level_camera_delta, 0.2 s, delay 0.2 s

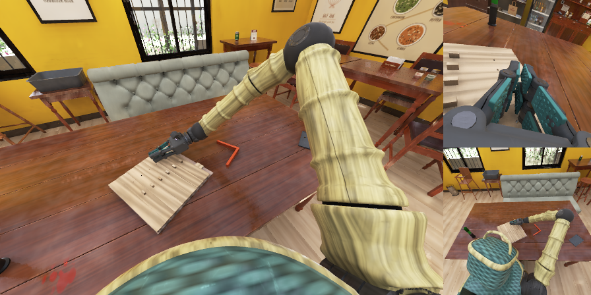R -296 483 451, -85 25 -46, -48 0 88, 6. Base. Camera 551, 0 69 72, 100 0 0

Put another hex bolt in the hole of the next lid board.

R500504499500500500494 B500500500
